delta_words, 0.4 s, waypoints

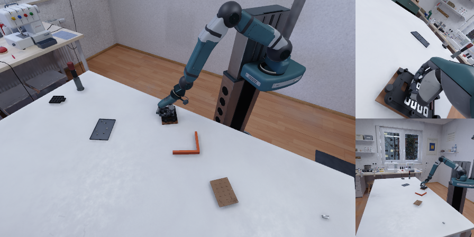R -56 768 778, 1 100 -8, -100 0 -7, 4, tips 17 33 106, 18 59 108, 6 44 68. Base. Camera 780, 1 71 70, 100 -2 0

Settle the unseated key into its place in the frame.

R right 0 open 6t500496500i500505500m500500500 B500500500
